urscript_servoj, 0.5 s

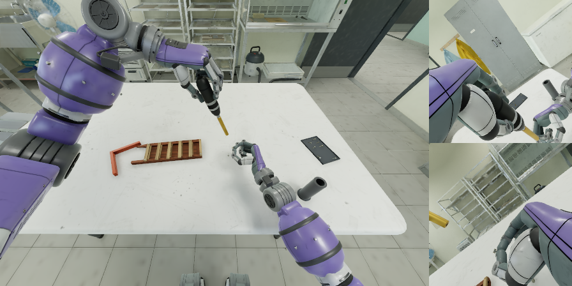R joints 17 21 -19 109 22 -6 71, 499 -68 876, 49 85 -20, 87 -46 17, 0, tips 17 38 106, 19 51 108, 7 44 69, -10 41 62. L joints 86 30 -34 97 103 -80 -37, 487 13 1111, 2 -41 -91, 4 91 -41, 22, tips 15 -25 124, 24 -62 125, 6 -61 126, -10 -43 56. Torso joints 430. Base. Head 0 50. Camera 164 0 1307, 64 0 -77, 0 -100 0
servoj([0.2962, 0.3732, -0.3241, 1.8962, 0.3756, -0.1004, 1.2320]) # right
rq_move(255) # right
set_thumb([0.017, 0.038, 0.106]) # right
set_index([0.019, 0.051, 0.108]) # right
set_middle([0.007, 0.044, 0.069]) # right
set_ring([-0.010, 0.041, 0.062]) # right
servoj([1.5058, 0.5202, -0.5968, 1.6994, 1.7936, -1.3954, -0.6372]) # left
rq_move(197) # left
set_thumb([0.015, -0.025, 0.124]) # left
set_index([0.024, -0.062, 0.125]) # left
set_middle([0.006, -0.061, 0.126]) # left
set_ring([-0.010, -0.043, 0.056]) # left
set_torso([0.430])
set_base([0.000, 0.000, 0.0000])
set_head([-0.0001, 0.8732])

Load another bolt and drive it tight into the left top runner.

servoj([0.3517, 0.4333, -0.3341, 2.0055, 0.3290, -0.4419, 1.2629]) # right
rq_move(254) # right
set_thumb([0.018, 0.040, 0.105]) # right
set_index([0.019, 0.049, 0.107]) # right
set_middle([0.007, 0.044, 0.070]) # right
servoj([1.4768, 0.4192, -0.6503, 1.5466, 1.8190, -1.4862, -0.9782]) # left
rq_move(237) # left
set_thumb([0.016, -0.047, 0.118]) # left
set_index([0.021, -0.052, 0.121]) # left
set_middle([0.006, -0.049, 0.120]) # left
